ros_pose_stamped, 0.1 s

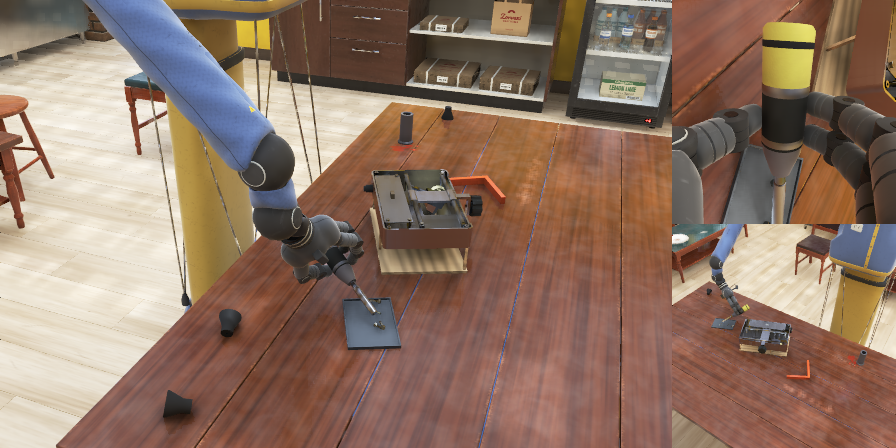R 503 -633 82, 12 70 -70, 64 49 60, 31, tips 0 -27 177, 15 26 178, -15 26 178. Base. Camera 869 -1639 757, -30 82 -48, 94 35 1
pose: {position: {x: 0.5032, y: -0.6327, z: 0.0823}, orientation: {x: -0.338, y: -0.858, z: -0.378, w: 0.077}}
gripper: {position: 0.0306}
thumb: {thumb_x: 0.0000, thumb_y: -0.0274, thumb_z: 0.1765}
index: {index_x: 0.0152, index_y: 0.0256, index_z: 0.1780}
middle: {middle_x: -0.0152, middle_y: 0.0256, middle_z: 0.1779}
base: {forward: 0.0000, left: 0.0000, turn_left: 0.000}

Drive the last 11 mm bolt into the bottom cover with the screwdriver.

pose: {position: {x: 0.5027, y: -0.6395, z: 0.0853}, orientation: {x: -0.301, y: -0.872, z: -0.375, w: 0.094}}
gripper: {position: 0.0159}
thumb: {thumb_x: 0.0000, thumb_y: -0.0045, thumb_z: 0.1676}
index: {index_x: 0.0152, index_y: 0.0110, index_z: 0.1734}
middle: {middle_x: -0.0152, middle_y: 0.0091, middle_z: 0.1720}
